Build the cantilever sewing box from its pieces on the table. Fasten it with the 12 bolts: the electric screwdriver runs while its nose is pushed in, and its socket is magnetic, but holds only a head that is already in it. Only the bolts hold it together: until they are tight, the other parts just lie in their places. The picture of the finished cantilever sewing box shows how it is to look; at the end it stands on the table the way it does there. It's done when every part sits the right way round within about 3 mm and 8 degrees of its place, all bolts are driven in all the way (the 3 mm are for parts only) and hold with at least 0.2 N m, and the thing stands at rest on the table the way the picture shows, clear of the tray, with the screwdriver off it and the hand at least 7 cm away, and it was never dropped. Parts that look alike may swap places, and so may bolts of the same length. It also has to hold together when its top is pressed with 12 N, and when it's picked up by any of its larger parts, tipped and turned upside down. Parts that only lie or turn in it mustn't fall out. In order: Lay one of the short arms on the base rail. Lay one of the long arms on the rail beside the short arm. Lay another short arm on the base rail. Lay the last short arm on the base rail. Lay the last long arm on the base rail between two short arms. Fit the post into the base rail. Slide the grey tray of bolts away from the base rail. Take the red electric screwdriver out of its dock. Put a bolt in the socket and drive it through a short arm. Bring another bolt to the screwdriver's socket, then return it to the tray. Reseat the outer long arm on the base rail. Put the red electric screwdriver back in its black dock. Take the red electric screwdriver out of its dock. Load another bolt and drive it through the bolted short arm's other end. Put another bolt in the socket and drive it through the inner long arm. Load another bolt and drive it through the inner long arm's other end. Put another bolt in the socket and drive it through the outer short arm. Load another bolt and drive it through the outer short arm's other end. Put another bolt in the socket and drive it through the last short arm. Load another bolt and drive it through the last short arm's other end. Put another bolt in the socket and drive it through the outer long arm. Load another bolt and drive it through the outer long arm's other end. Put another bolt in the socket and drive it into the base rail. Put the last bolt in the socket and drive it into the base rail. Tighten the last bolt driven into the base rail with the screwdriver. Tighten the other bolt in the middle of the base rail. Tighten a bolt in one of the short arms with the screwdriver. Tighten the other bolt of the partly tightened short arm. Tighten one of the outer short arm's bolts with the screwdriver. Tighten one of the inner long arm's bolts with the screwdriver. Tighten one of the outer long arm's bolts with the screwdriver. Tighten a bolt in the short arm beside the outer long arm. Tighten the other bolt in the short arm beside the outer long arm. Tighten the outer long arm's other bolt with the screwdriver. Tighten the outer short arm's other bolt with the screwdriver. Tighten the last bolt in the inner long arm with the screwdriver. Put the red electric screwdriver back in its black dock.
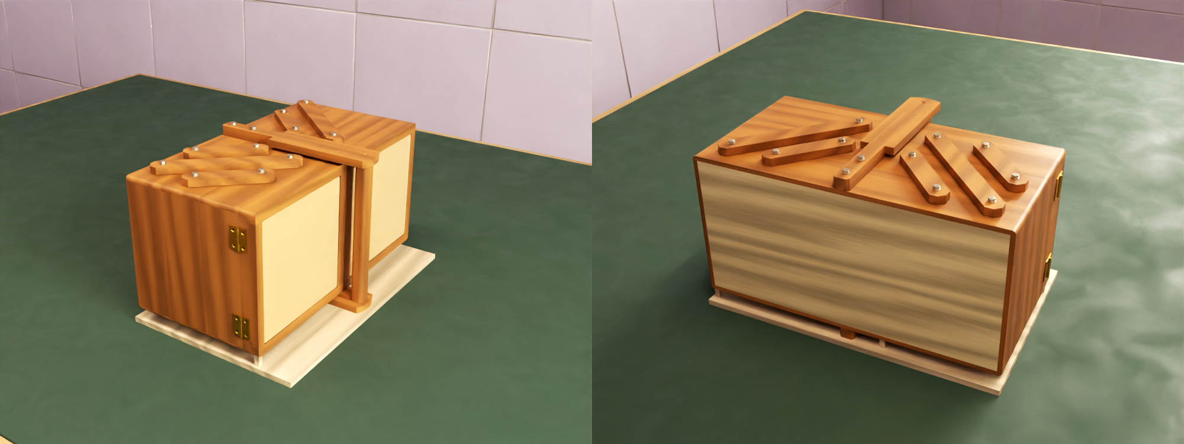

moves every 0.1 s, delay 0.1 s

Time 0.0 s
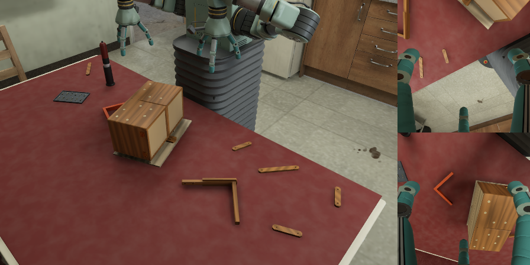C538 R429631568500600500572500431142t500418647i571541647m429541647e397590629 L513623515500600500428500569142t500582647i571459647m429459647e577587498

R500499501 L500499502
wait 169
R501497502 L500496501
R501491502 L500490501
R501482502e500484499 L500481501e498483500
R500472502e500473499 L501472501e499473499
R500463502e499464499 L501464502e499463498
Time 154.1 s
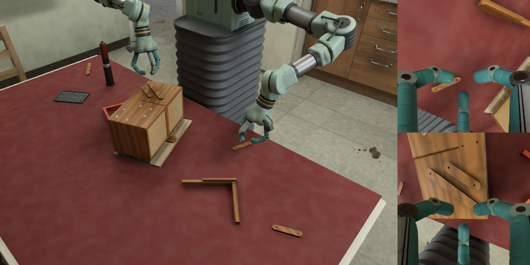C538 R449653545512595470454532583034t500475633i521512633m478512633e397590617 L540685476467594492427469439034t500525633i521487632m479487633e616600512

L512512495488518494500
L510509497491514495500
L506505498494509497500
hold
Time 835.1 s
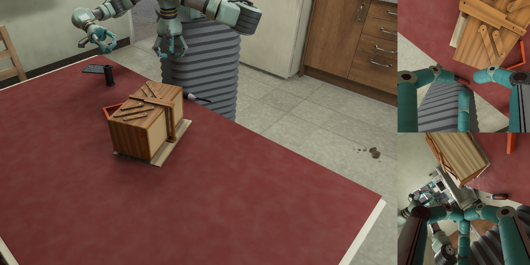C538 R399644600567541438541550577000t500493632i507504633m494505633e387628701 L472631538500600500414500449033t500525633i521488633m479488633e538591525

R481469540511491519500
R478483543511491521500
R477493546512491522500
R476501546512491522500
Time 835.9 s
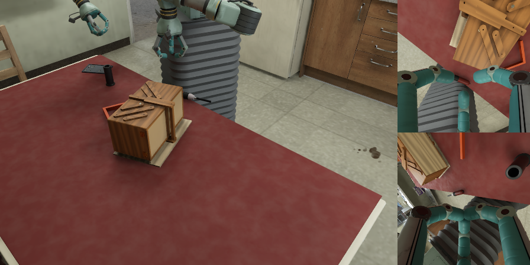C538 R385640624551577461508541591000t500493632i507504633m494505633e380605712 L472631538500600500414500449033t500525633i521488633m479488633e538591525

R470519549512492522500
R471526546512492522500
R472535544511493520500
R475544540510493519500
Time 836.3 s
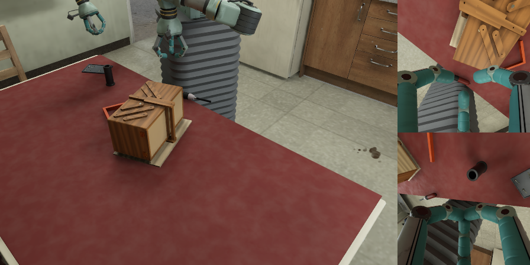C538 R375648640533592477491527596000t500493632i507504633m494505633e380597720 L472631538500600500414500449033t500525633i521488633m479488633e538591525

R476551537509494517500
R477555535508495516500t500504497i496498497m505495495
R478557534508495515500t500504498i495497496m505496496
R478558535508495515500e504524512
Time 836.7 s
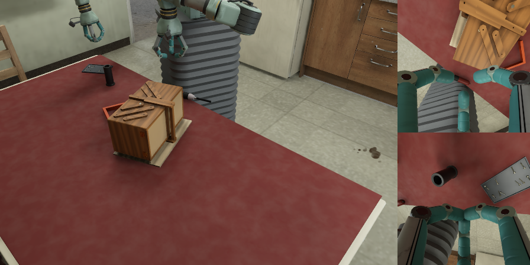C538 R368664651518598488481516597000t500493632i507504633m494505633e380600725 L471631538500600500414500449033t500525633i521488633m479488633e538591525

R479558535507495515500
R479559535507496515500
R478559534507496515500
R478559533507496515500
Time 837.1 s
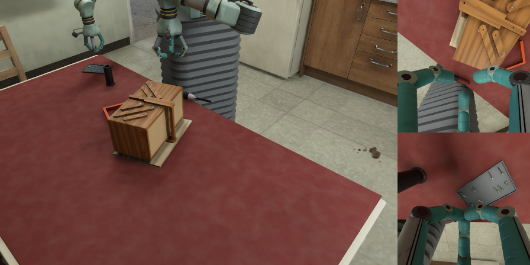C538 R361682661503600496475505597000t500493632i507504633m494505633e382608729 L472631538500600500414500449033t500525633i521488633m479488633e538591525

R479557530506496514500
R484553523505496511500
R490547516
R495540509502498504500
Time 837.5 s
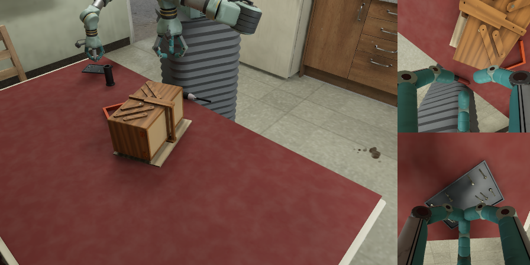C538 R355699669492600502471496596000t500493632i507504633m494505633e384616730 L471631538500600500414500449033t500525633i521488633m479488633e538591525

R499533504t500503498i496498497m504497497
R501523502500500502500t500501499i499499499m501499499
R502514501t500499500i501500500m499500500
Rt500498500i502501500m498501500
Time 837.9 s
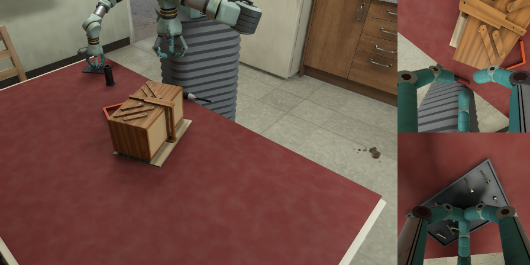C538 R354707670490599503471494595000t500493632i507504633m494505633e385620728 L471631538500600500414500449033t500525633i521488633m479488633e538591525

Rt500495500i504502500m496502500
hold
hold
hold
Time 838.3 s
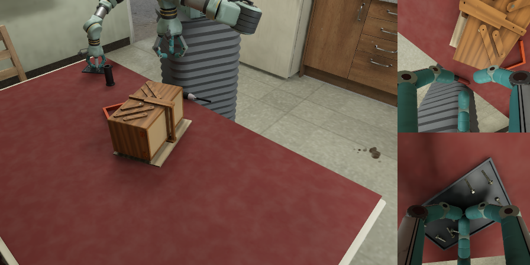C538 R354708670489599502471495596008t500488632i511506633m490506633e385621728 L472631538500600500414500449033t500525633i521488633m479488633e538591525

Rt500498500m498501500
R500497501i501501499m498500500
R500495501
R500487501
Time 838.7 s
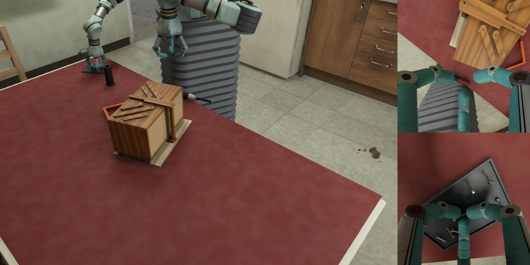C538 R354708670489599502471495596011t500486632i512507633m488507633e385621728 L471631538500600500414500449033t500525633i521488633m479488633e538591525

R501481501
R501477501
R501479501
R500485501
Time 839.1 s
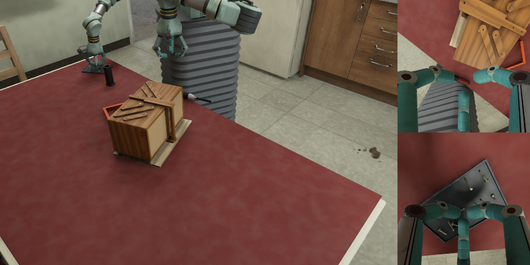C538 R354703670489599502471495596012t500486632i512507632m488507633e384619729 L471631538500600500414500449033t500525633i521488633m479488633e538591525

hold
hold
hold
R501498501
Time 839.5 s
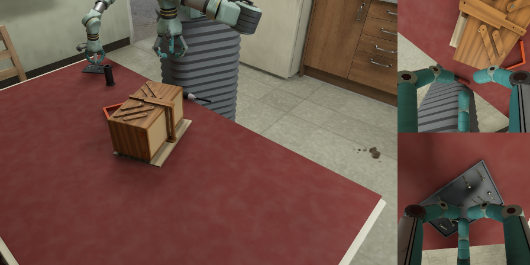C538 R354701670489599502471495596012t500486632i512507632m488507633e384616730 L471631538500600500414500449033t500525633i521488633m479488633e538591525

hold
hold
R501499501
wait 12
R501494503 L497498501500499500500
R502487507 L490498501499497500500
R503473513 L477498499498492500500
R504459519 L462496496496488500500
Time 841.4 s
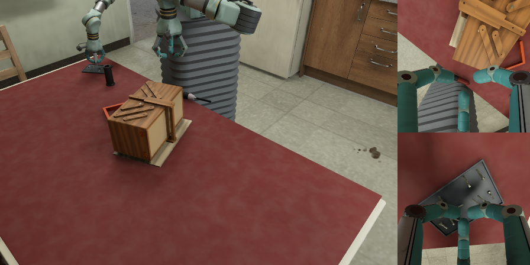C538 R355700670489599502471495596012t500486632i512507632m488507633e384616730 L471631538500600500414500448033t500525633i521488633m479488633e538591525

R504446525500501500500 L449495494494484500500
R504439529 L439495493494482499500
R504435531 L434496494493480500500
R505433532501501499500 L432496496493480500500
